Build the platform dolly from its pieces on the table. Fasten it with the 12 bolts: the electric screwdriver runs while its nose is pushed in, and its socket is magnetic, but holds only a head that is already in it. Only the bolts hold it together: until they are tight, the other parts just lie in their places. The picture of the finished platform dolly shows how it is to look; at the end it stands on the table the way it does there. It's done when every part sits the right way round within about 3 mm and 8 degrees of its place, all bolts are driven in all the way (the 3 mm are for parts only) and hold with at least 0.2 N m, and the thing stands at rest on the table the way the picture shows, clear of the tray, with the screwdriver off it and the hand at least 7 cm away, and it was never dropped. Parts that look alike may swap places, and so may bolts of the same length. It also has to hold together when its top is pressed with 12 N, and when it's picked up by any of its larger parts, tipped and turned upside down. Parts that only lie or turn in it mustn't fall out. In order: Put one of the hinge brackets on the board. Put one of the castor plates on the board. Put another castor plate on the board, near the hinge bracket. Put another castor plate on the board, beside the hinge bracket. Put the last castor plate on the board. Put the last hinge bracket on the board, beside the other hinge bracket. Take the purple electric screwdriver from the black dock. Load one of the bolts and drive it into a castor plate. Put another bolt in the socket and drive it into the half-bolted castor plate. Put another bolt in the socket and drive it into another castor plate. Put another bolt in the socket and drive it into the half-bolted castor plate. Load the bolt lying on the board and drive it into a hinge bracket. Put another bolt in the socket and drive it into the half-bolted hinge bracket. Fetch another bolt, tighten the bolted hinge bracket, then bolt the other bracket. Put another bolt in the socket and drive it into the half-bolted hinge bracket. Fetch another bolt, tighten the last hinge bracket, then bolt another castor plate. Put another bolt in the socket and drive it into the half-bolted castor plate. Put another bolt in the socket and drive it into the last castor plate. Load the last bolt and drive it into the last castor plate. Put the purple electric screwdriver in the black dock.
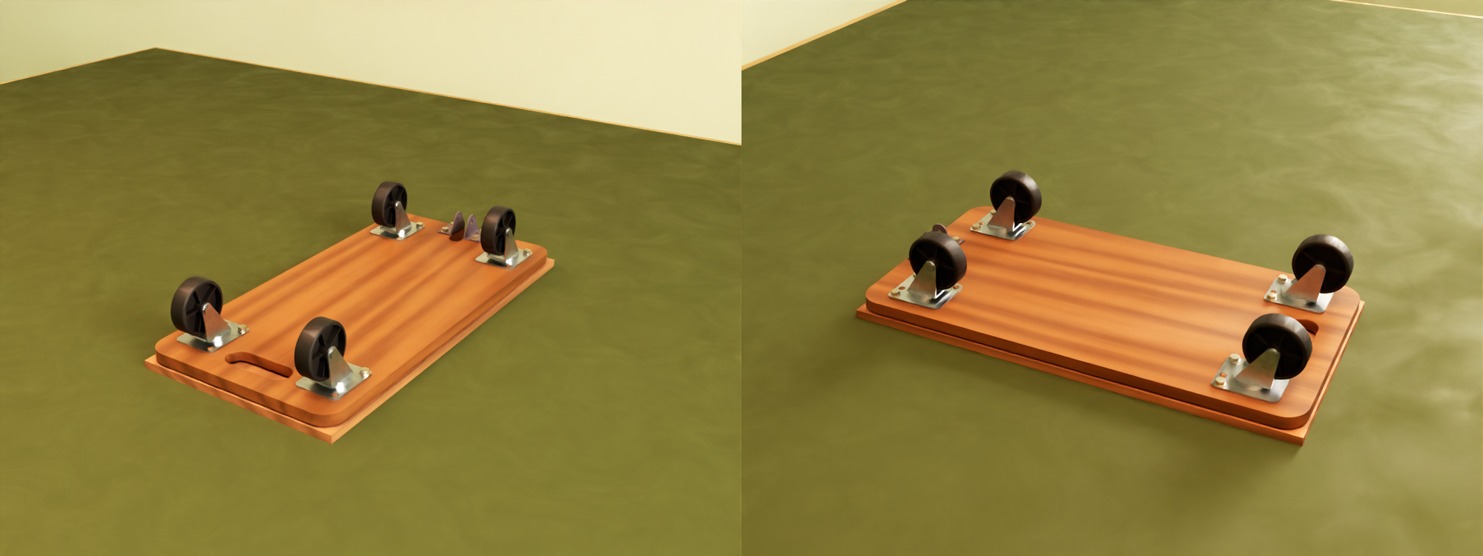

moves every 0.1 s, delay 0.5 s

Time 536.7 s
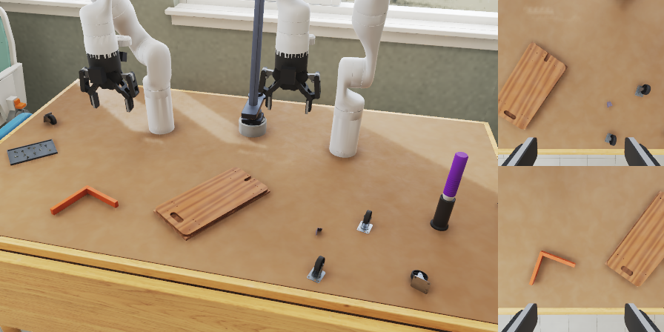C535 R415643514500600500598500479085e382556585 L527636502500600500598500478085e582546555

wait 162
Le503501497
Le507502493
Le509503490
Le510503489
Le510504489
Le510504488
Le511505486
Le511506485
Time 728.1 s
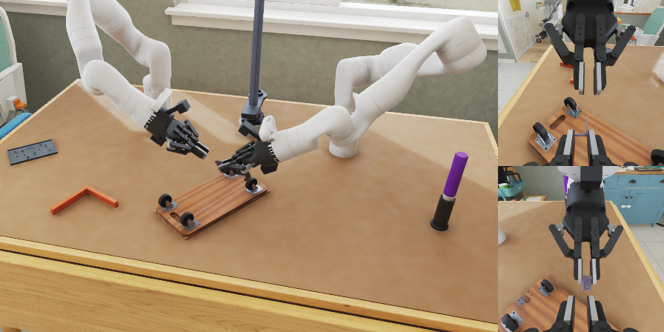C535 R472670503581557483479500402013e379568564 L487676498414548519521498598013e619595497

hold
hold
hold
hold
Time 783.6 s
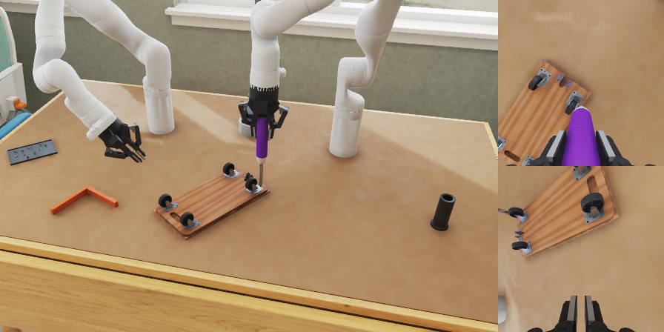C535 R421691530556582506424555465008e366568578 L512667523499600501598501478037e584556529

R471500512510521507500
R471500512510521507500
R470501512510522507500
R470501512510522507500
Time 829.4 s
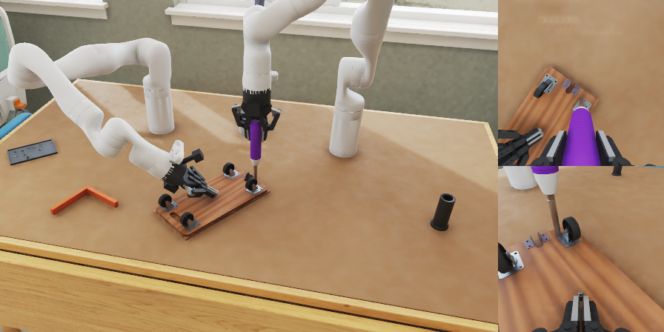C535 R476711512577564510513499401002e353627541 L508671528500600501598500479037e577556529

hold
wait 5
L500503500
L500502500
L500500500
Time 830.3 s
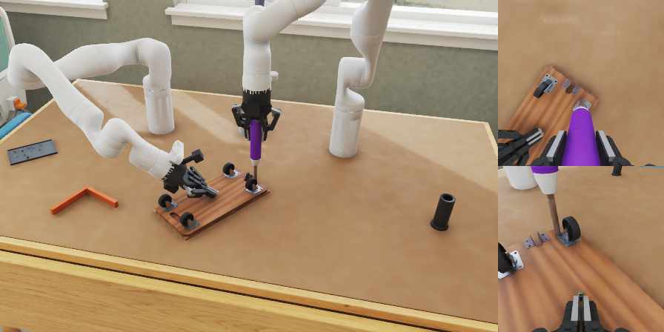C535 R476711512577563510513499401002e353627541 L508671528500600501598500479037e577556529

L500497500
L500493500
L501489500
R499502500 L500479500
R499500500 L499472499
R498495500 L497466497499500502500
R495488499 L496462494499500506500
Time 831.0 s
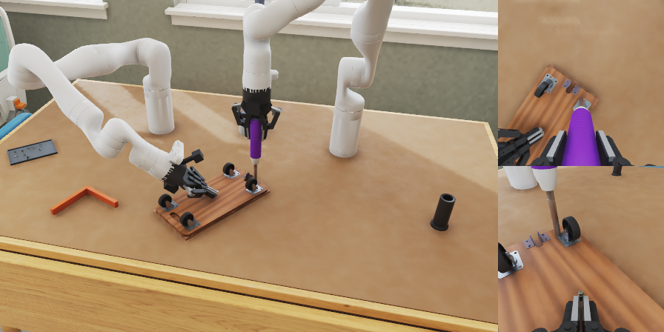C535 R476711512577563510513499401002e353627541 L508670528500600501598500479037e578556530

R492484498 L493464489499500510500
R490485498 L489472483498500515500
R492489499 L487487480498500519500
R496495499 L487505480498500520500e538509491
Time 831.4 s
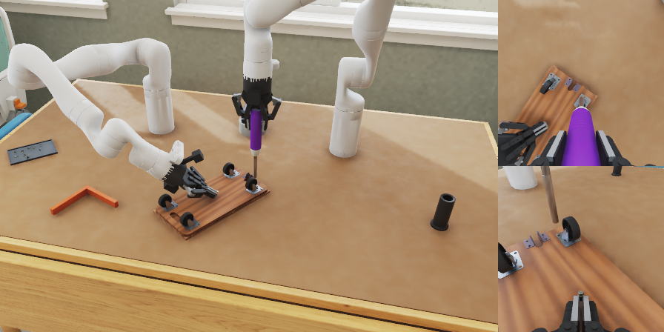C535 R475711512577564510513499401002e353627541 L508661527499600500598501478037e580554533

L489517482498500518500e535517475
R503503500 L490523486498500514500
R504504501 L491522491499500510500
L494516495
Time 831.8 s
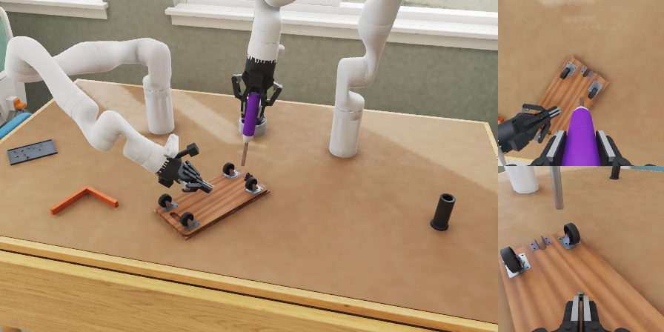C535 R472705511576564509513499401002e351623544 L504648522481598498596518478037e590550542

L496509498500500503500
hold
hold
hold
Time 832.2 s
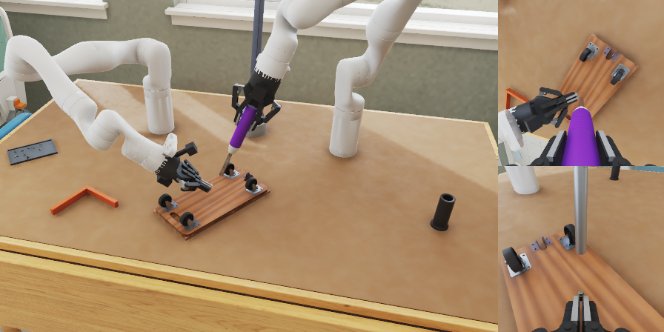C535 R472705511576564510513500401002e351623544 L499657515458591495589540477037e603556534

hold
hold
hold
hold
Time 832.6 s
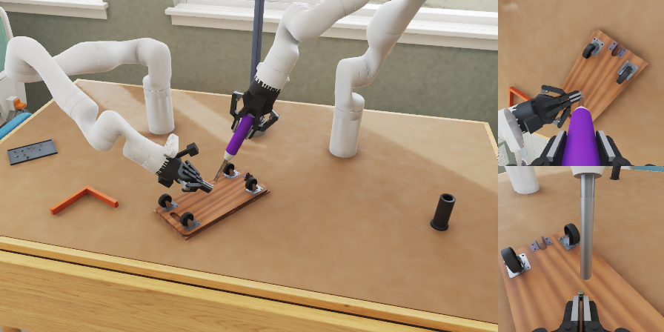C535 R472705511576564510513499401002e351623544 L498659514456590495588542477037e603557532

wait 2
L500500501
L498503501
L497506502
L496508503
L495508503
R500499500 L496506501
L498504500
L498503500
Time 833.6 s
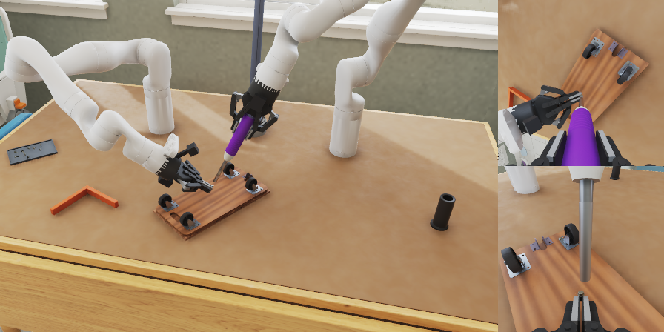C535 R472705511576564510513499401002e351623544 L498660514456590495588542477037e603557532

L497504500
L497506500
L497506499
L497505499500500501500
